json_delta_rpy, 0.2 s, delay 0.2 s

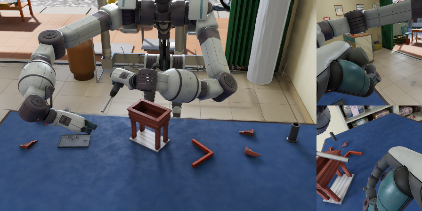R 780 -269 965, -65 32 -69, 50 86 -8, 0, tips 25 50 133, 29 66 135, 9 56 79. L 564 -165 1043, -56 -20 -80, 21 91 -37, 0, tips 47 -80 125, 30 -52 80, 7 -50 80. Base. Camera 1868 103 1803, -83 -6 -55, -7 100 0

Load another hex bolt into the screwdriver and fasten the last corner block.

{"right": {"position": {"x": 8.5, "y": 11.3, "z": 10.1}, "rotation": {"roll": 0.8, "pitch": 1.1, "yaw": 0.6}}, "left": {"index": {"index_x": -1.7, "index_y": 0.1, "index_z": 0.0}, "middle": {"middle_x": 1.4, "middle_y": 0.0, "middle_z": 0.0}}}
